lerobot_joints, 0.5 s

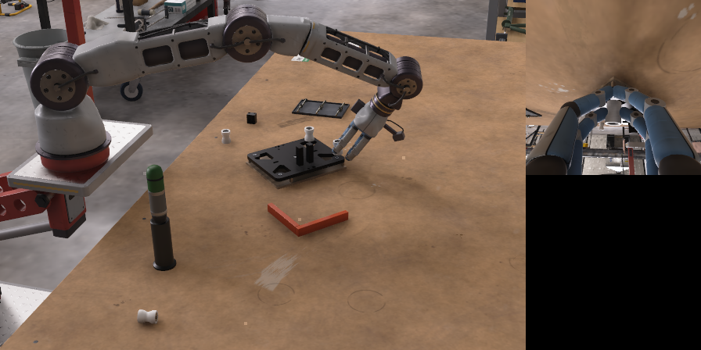R joints -20 74 41 14 97 109, 878 281 51, -57 5 -82, -3 -100 -4, 0, tips 18 -5 145, 18 6 145, -18 15 146, -18 -15 147. Torso joints 380. Base. Camera 1272 -1474 928, -29 84 -46, 95 31 -4
{"j1.pos": -20.2, "j2.pos": 73.7, "j3.pos": 41.4, "j4.pos": 14.2, "j5.pos": 97.0, "j6.pos": 108.8, "grip.pos": 0, "thumb_x.pos": 18.4, "thumb_y.pos": -5.4, "thumb_z.pos": 145.3, "index_x.pos": 18.4, "index_y.pos": 5.7, "index_z.pos": 145.2, "middle_x.pos": -18.4, "middle_y.pos": 14.9, "middle_z.pos": 146.4, "ring_x.pos": -18.4, "ring_y.pos": -15.1, "ring_z.pos": 146.6, "t1.pos": 380.0, "forward.pos": 0.0, "left.pos": 0.0, "turn_left.pos": 0.0}

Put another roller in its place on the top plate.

{"j1.pos": -19.6, "j2.pos": 75.6, "j3.pos": 39.4, "j4.pos": 15.8, "j5.pos": 98.3, "j6.pos": 107.5, "grip.pos": 0, "thumb_x.pos": 18.4, "thumb_y.pos": 1.5, "thumb_z.pos": 141.9, "index_x.pos": 18.4, "index_y.pos": -6.4, "index_z.pos": 139.3, "middle_x.pos": -18.4, "middle_y.pos": -1.0, "middle_z.pos": 139.9, "ring_x.pos": -18.4, "ring_y.pos": 0.9, "ring_z.pos": 140.0, "t1.pos": 380.0, "forward.pos": 0.0, "left.pos": 0.1, "turn_left.pos": 0.0}
